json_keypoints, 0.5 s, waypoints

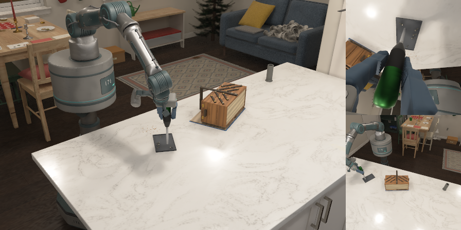R 587 -268 932, -17 49 -85, -95 -32 0, 36. Base. Camera 1124 -1556 1674, -31 83 -47, 94 35 -1
{"arm": {"points": [607.4, -326.9, 1034.4, 613.0, -258.5, 932.1, 560.4, -276.6, 932.3]}, "base": [0.0, 0.0, 0.000]}

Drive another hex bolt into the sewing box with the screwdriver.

{"arm": {"points": [615.6, -327.2, 1028.4, 604.4, -264.5, 926.2, 585.5, -271.0, 926.2]}, "base": [0.1, 0.0, 0.000]}
